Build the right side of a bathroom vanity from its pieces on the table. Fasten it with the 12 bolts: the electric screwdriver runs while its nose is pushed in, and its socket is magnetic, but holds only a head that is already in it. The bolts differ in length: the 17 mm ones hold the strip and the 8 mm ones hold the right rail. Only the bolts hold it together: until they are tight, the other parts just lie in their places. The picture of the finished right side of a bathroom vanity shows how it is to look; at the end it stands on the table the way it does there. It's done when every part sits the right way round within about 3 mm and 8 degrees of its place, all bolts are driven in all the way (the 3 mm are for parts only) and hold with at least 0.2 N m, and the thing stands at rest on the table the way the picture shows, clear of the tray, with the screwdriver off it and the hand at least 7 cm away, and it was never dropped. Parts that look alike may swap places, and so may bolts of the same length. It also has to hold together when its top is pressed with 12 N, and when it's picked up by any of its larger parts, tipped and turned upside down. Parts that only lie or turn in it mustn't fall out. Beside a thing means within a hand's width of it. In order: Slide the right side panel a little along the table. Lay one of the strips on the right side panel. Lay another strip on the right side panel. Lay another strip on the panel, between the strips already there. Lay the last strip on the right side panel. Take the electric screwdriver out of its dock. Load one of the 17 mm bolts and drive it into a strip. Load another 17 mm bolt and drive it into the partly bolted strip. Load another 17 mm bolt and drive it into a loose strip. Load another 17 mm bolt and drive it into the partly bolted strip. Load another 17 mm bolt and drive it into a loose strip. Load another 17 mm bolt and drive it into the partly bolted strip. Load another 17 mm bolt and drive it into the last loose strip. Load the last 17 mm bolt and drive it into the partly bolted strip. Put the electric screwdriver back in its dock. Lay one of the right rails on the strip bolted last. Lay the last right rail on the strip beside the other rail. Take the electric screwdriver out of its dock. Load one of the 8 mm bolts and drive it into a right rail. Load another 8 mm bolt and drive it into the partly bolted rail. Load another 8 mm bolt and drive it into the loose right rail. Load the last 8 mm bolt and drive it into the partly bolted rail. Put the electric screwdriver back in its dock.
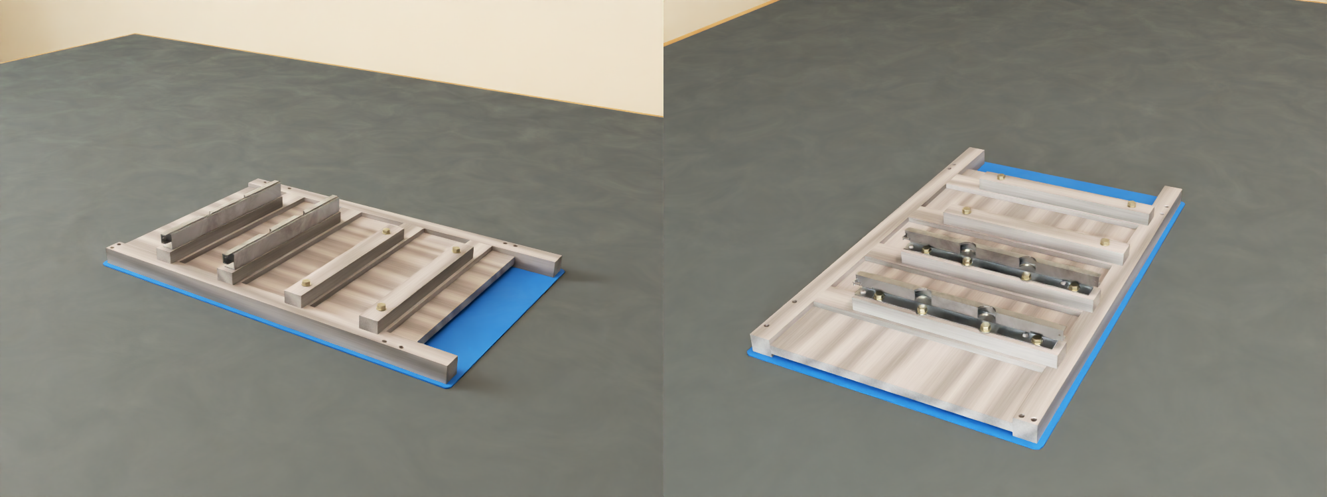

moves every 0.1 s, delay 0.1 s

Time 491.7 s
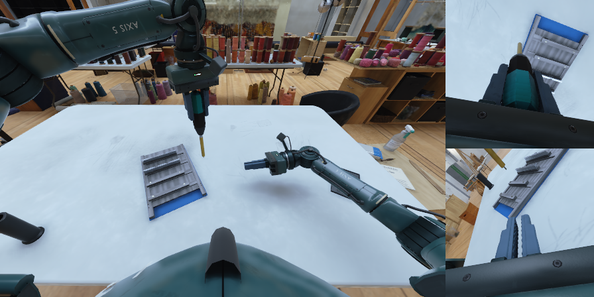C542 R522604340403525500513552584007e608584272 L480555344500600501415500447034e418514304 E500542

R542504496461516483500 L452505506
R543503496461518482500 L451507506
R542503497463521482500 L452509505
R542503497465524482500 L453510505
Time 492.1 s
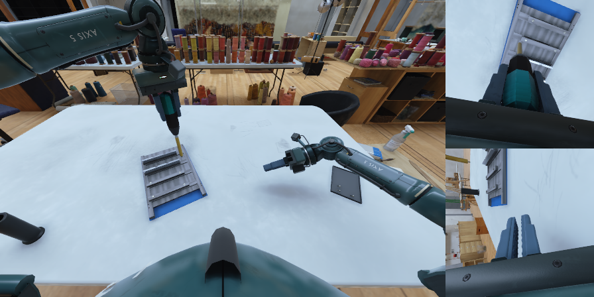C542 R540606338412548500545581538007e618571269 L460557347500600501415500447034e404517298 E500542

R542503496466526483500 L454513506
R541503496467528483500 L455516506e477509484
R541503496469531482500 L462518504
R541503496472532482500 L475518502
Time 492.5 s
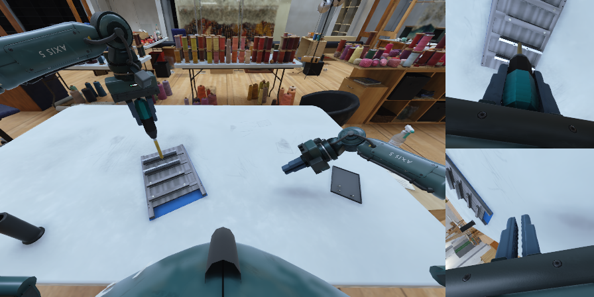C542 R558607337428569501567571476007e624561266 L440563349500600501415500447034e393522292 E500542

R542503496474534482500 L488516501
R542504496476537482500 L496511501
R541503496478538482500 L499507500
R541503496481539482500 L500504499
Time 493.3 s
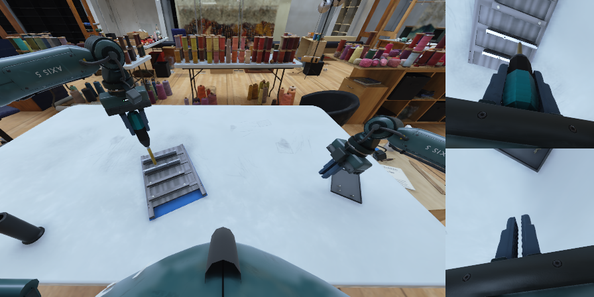C542 R593610333473596502506504400007e629550260 L433572350499600501415500447034e389526290 E500542

R536505497495538484500
R528507497497530488500
R518507498499519492500
hold
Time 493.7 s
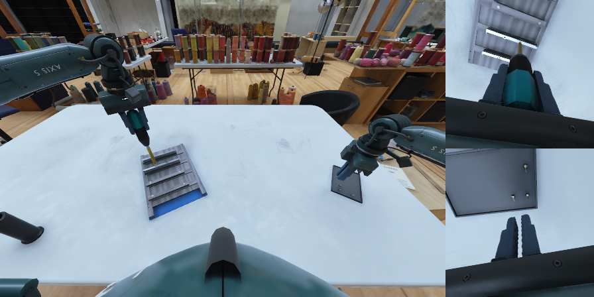C542 R608611332496600501454500411007e629548259 L433571350499600501415500447034e389526290 E500542

R501501500
hold
hold
R500500500500500500500
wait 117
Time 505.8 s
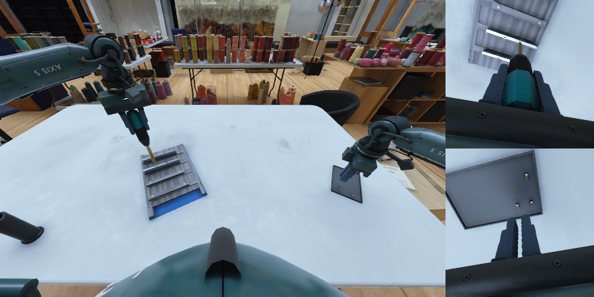C542 R610612332500600501448501415007e629548259 L433571350499600501415500447034e389526290 E500542

hold
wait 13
L499497500
L499495500
L499497500
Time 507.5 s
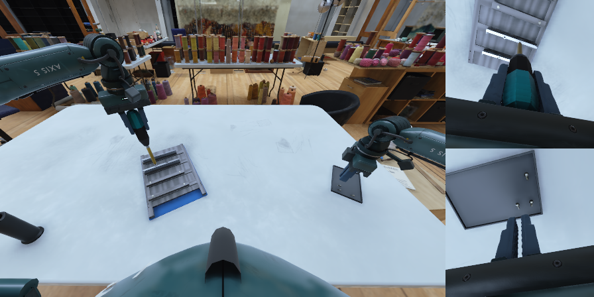C542 R610612332500600501448501415007e629548259 L433571350499600501415500447034e389526290 E500542

L500502500
L500505500
L500505500
hold
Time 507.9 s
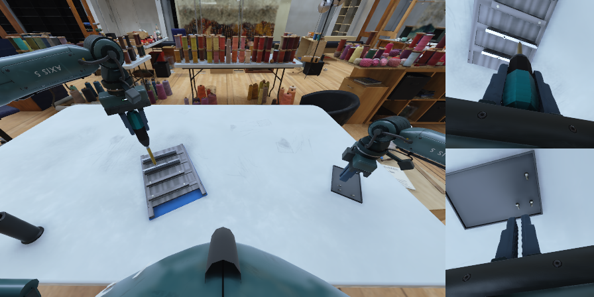C542 R610612332500600501448501415007e629548259 L433572350499600501415500447034e389526289 E500542

L500500500
hold
hold
hold
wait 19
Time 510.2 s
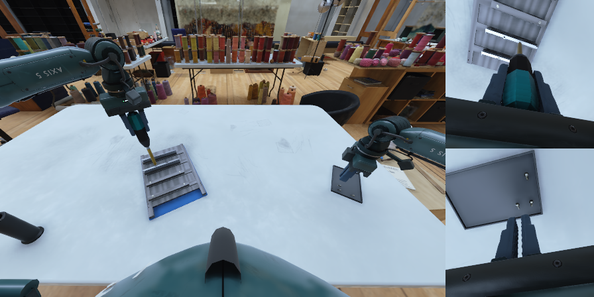C542 R610612332500600501448501415007e629548259 L433573350499600501415500447034e389526289 E500542

hold
hold
hold
hold
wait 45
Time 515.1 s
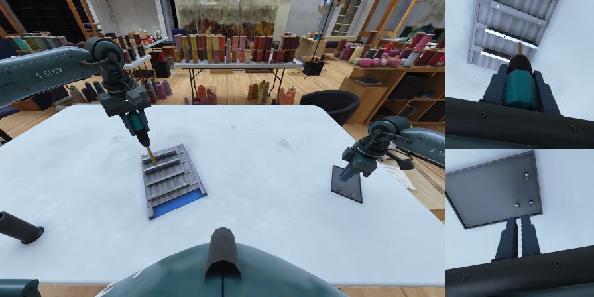C542 R610612332500600501448501415007e629548259 L433573350499600501415500447034e389526289 E500542

hold
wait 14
R500501500500500500503
R501505500500498500500 L500498500
R501511500500497500500 L500497500
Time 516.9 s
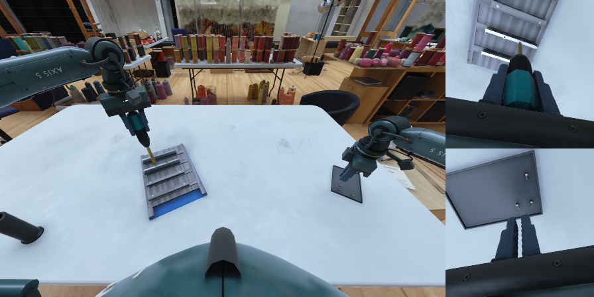C542 R610612332500600501448501415008e629548259 L433573350499600501415500447034e389526290 E500542

R500516500 L500499500
R500517500500498500500 L500501499
R500515499 L500502499
R500512500 L500502500
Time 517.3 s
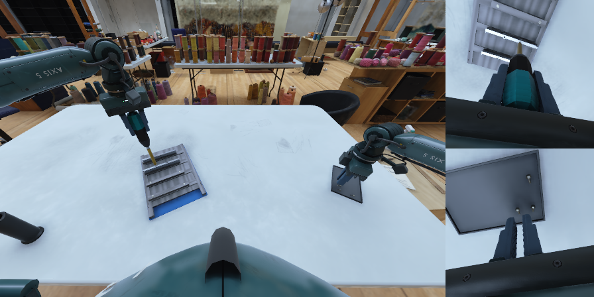C542 R610618332500600501451501413010e629550260 L433573350499600501415500447034e389526289 E500542

R500509500
R500507500
R500504500
hold
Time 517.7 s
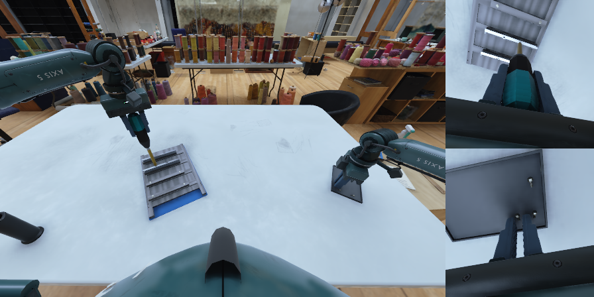C542 R610622332500600501451501413010e629551260 L433574350499600501415500447034e389527289 E500542

R499500501
hold
hold
R500500500
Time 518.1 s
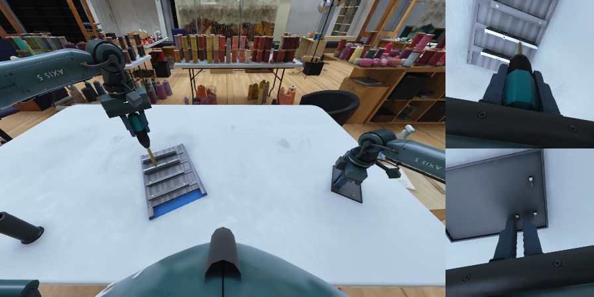C542 R609623332500600501451501413010e629551261 L433574350499600501415500447034e389527289 E500542

hold
hold
hold
hold
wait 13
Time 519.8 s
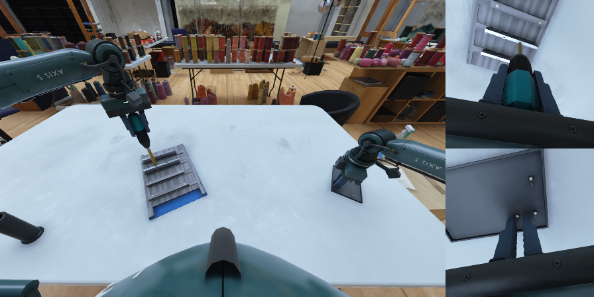C542 R609623332500600501451501413010e629551261 L433574350499600501415500447034e389527289 E500542

hold
hold
hold
hold
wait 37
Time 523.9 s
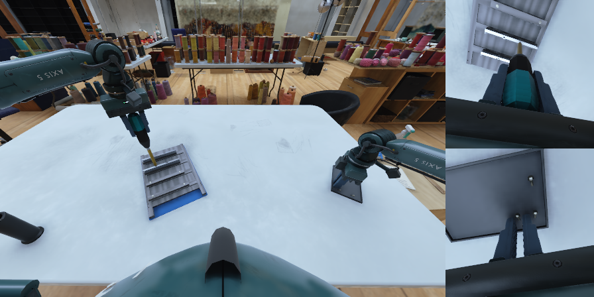C542 R609623332500600501451501413010e629551261 L433574350499600501415500447034e389527289 E500542

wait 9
R500501500 L500500500
R499501500 L500502501
L500503500
L500502500
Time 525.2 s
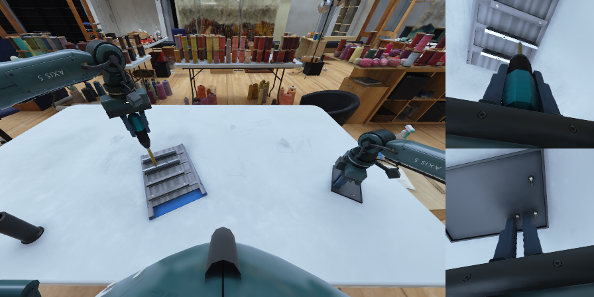C542 R609623332500600501451501413010e628551261 L433574351499600501415500447034e389527290 E500542

L500502499
R500501500500500500497
L501502499
L501502500
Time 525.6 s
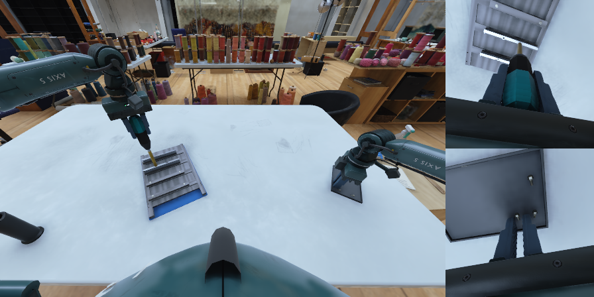C542 R609623332500600501451501413006e628551261 L433576350499600501415500447034e389528290 E500542

L501503500
L500501500e499497499
hold
hold
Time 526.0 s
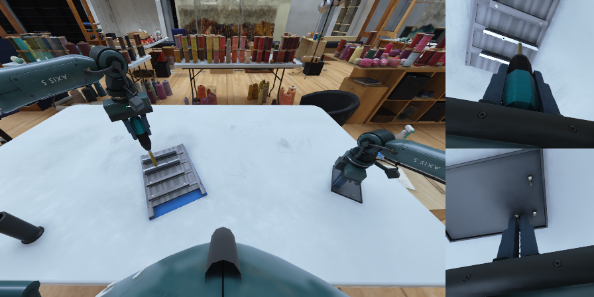C542 R609623332500600501451501413005e628551261 L433577350499600501415500447034e388528290 E500542

hold
hold
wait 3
R501501500 L500501502
R502501499
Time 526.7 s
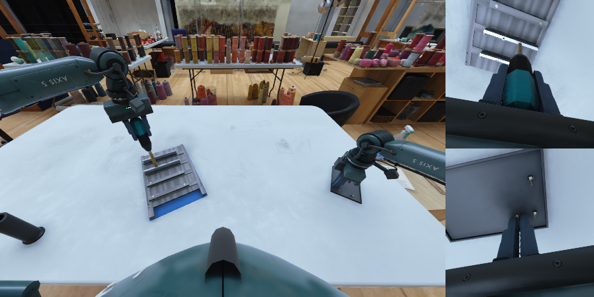C542 R609624332500600501451501413004e628551261 L433577350499600501415500447034e388528290 E500542

L500501502
R503501499500500500495
R502501499 L500499499
hold
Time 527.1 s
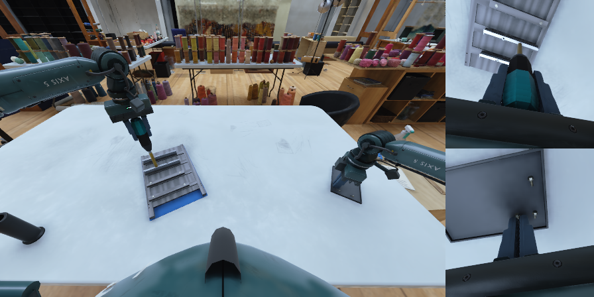C542 R610624332500600501451501413003e628551261 L433578351500600500415500447034e389528290 E500542

L500499499
hold
hold
hold
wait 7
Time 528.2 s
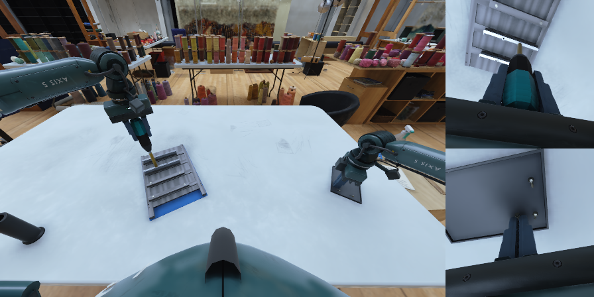C542 R610624332500600501451501413002e629551260 L433578350500600501415500447034e388528289 E500542

hold
L500501499
L500504499
L500505500
L500506500
L500506500
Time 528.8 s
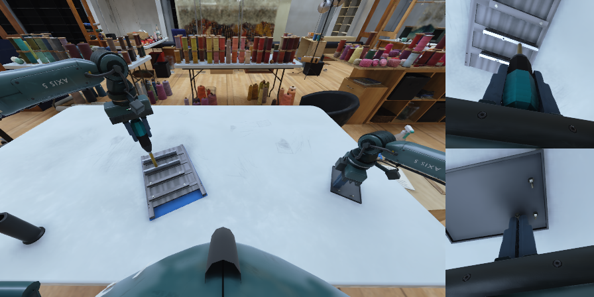C542 R610624332500600501451501413002e628551261 L433578350500600501416500447034e388529289 E500542

hold
hold
hold
hold
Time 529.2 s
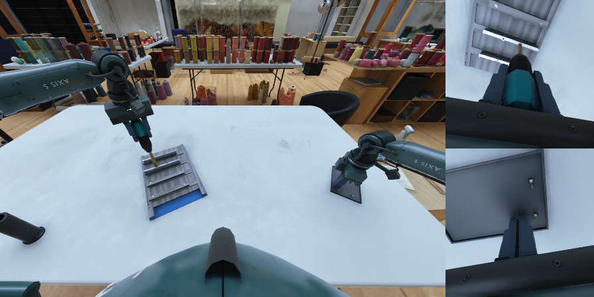C542 R610624332500600501451501413002e628551261 L433579350499600501415500447034e388529290 E500542

L500505500
hold
hold
hold
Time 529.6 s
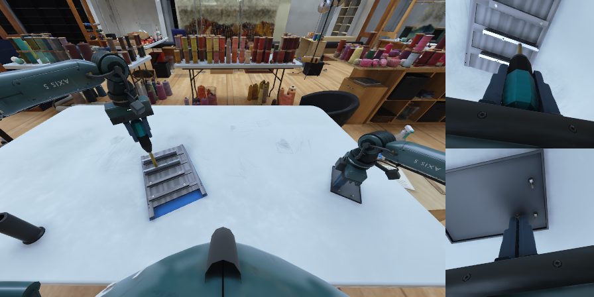C542 R610624332500600501451501413002e628551261 L433579350499600501416500446034e388529290 E500542

hold
hold
hold
hold
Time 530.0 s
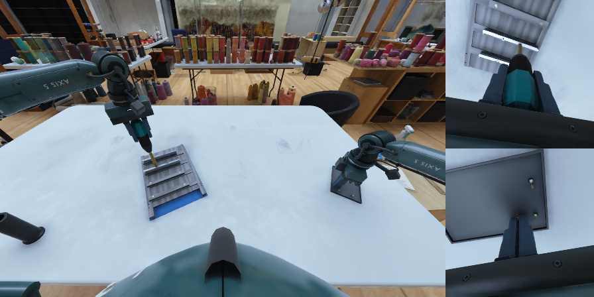C542 R610624332500600501451501413002e628551261 L433579350499600501416500446034e388529290 E500542

R500499500
R500495500 L500505500
R496489500500497501500
R489482501501491503500
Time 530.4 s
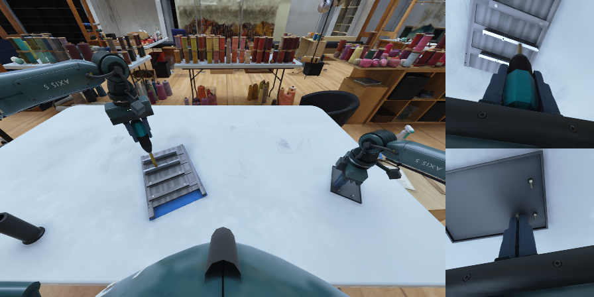C542 R610623332500600501451501413002e628551260 L433579350499600501416500446034e388529290 E500542

R479479503501481507500 L500505500
R467480504502470511500
R459484503504462513500
R455487503507459515500
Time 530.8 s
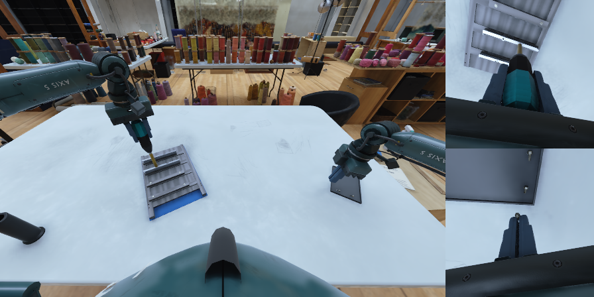C542 R599614333488599502483499402002e629550261 L433579350499600501416500446034e388529290 E500542

R455491503509459515500
R455493504511459515500 L500505500
R455494504513461515500
R456494504515462515500
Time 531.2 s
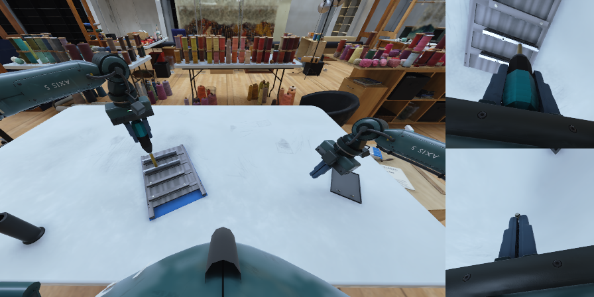C542 R580610334466594501540516410002e627552264 L433579350499600501416500446034e388529290 E500542

R456495504518462514500
R456495504520462514500
R455495504521463515500
R455495504523465515500
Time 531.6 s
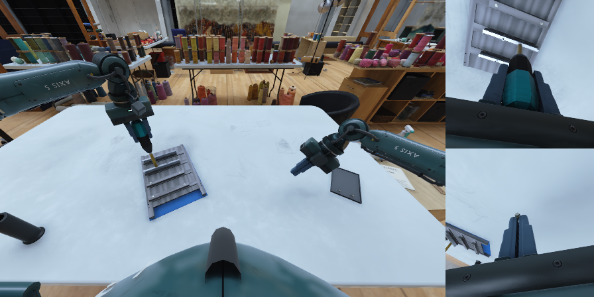C542 R562608336446584501573547451002e625556268 L433580350499600501416500446034e388529290 E500542

R456496504526467515500
R457497503528468515500e491514509
R457497503529469515500
R457497504531471515500
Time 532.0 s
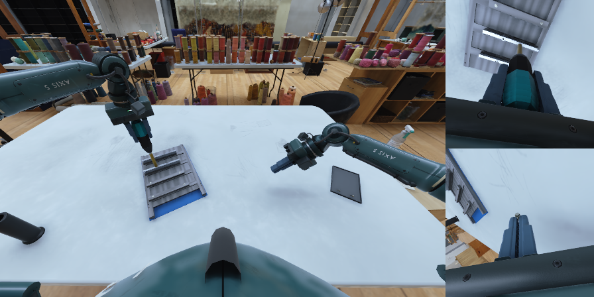C542 R543606337429571500570570510002e620562272 L433579350499600501416500446034e388529290 E500542

R457497504532473515500
R457497504534475515500
R457497504535477515500
R457498504537478515500
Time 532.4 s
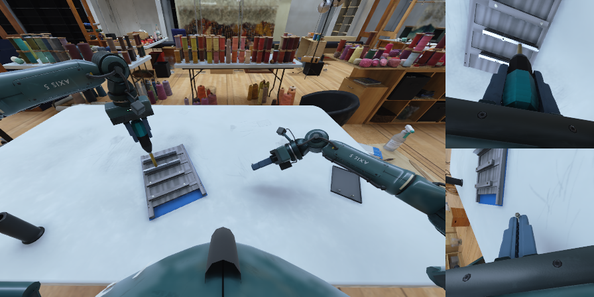C542 R525604339416554500541564565002e614571276 L433579350499600501416500446034e388529290 E500542

R458498505538480514500
R458498505539483514500 L500505500
R462498504536486513500
R469499502529490511500
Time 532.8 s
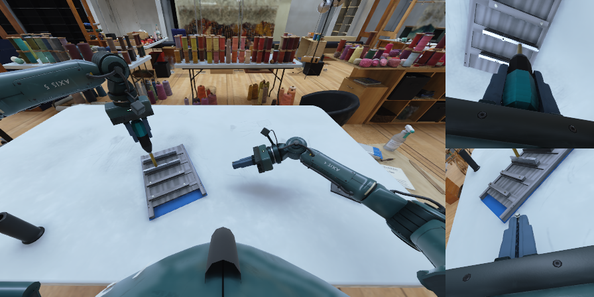C542 R507604341407535500509522597002e603582279 L433579350499600501416500446034e388529290 E500542

R480499502518494507500
R490500501509497503500
hold
hold
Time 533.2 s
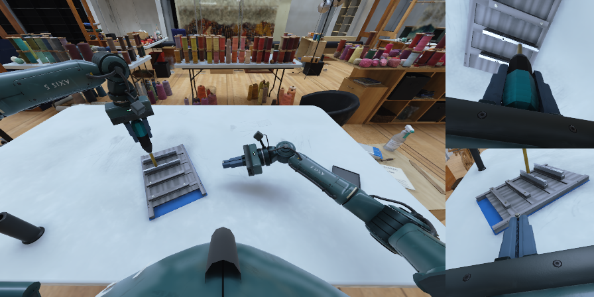C542 R500603342404528500500500600002e596589280 L433579350499600501416500446034e388529290 E500542

R501500500
L500504500
L500502500
L500499500
L500499500500498500500
L500499500500496500500
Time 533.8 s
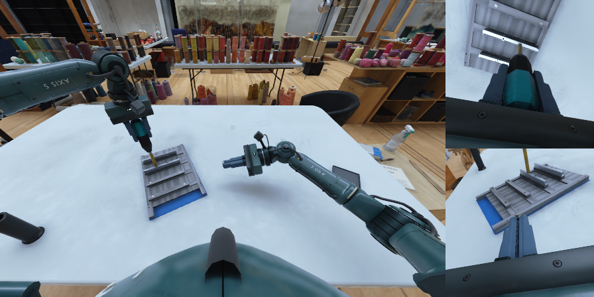C542 R500603341404528500500500600002e596589280 L433579350499600501416500446034e388529290 E500542

L500498500
L500497500
L500495500
L500494500
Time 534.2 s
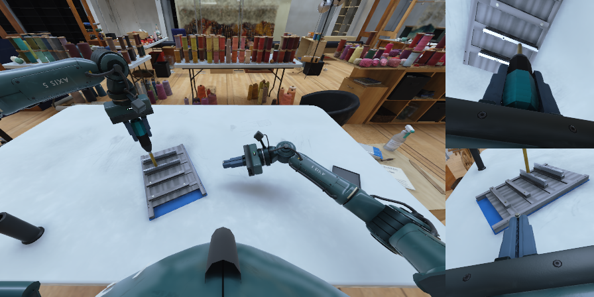C542 R500603341404528500500500600002e596589280 L433578350499600501417500444034e388528289 E500542

hold
R500500500
hold
hold
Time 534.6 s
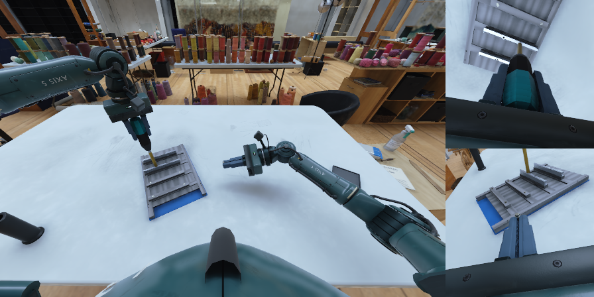C542 R500603341404528500500500600002e596589280 L433577350499600501417500444034e388528289 E500542

hold
L500497499
L500494499
L500490500
L500487500
L502484500
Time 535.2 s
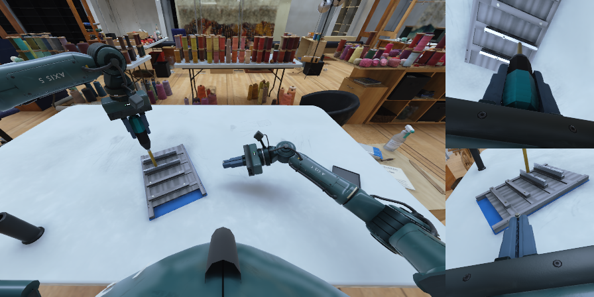C542 R500603341404528500500500600002e596589280 L433575350499600501417500443034e388527289 E500542

L507479499
L515473498
L527470497e515483508
L538470495
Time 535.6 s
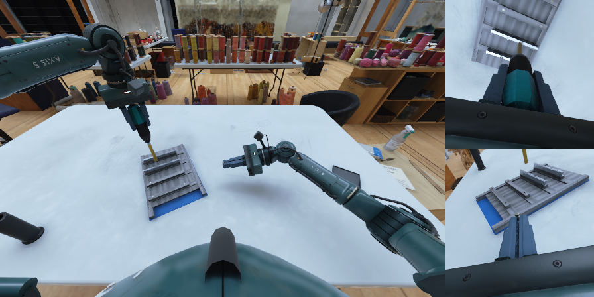C542 R500603341404528500500500600002e596589280 L437565350499600501418500443034e391524290 E500542

L546474494
L548479494500501500500
L549483494
L549485494
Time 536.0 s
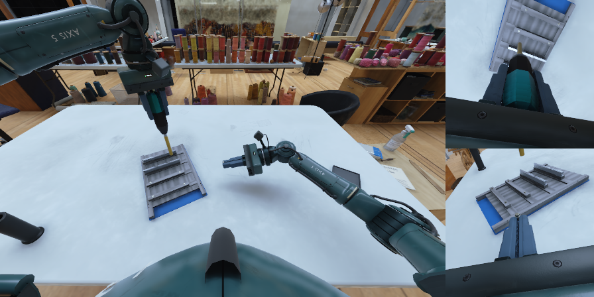C542 R500603341404528500500500600002e596589280 L456555347499600501417499444034e401517296 E500542

L551487494500501500500e533487513
L551489494
L551492494500501500500
L550497493501501499500
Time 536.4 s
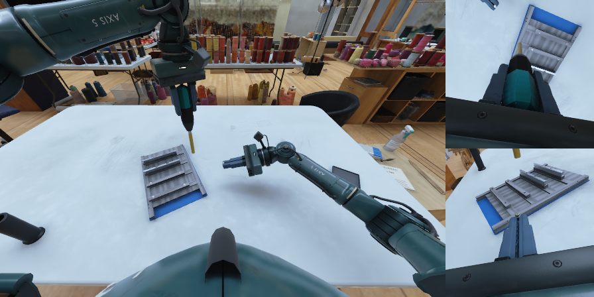C542 R500604341404528500500500600002e596589280 L477551345499600500417499445034e415513302 E500542

L550502493501501499500
L546507494500501500500
L534513496
L519515498
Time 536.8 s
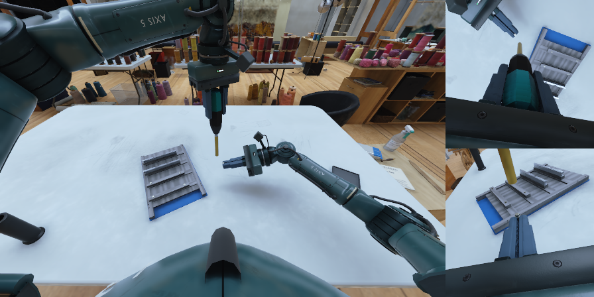C542 R500604341404528500500500600002e596589280 L497553342499600501416499446034e431512306 E500542

L507511499
L501505499
hold
hold
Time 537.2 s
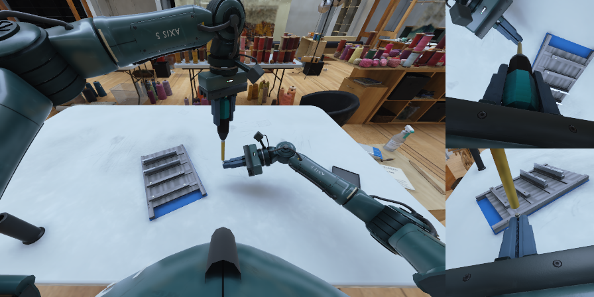C542 R500604341404528500500500600002e596589280 L500558341499600501416500446034e435514307 E500542

L500499500
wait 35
L500499500
L500502499
L501505499
R500499500 L501506499e499500499
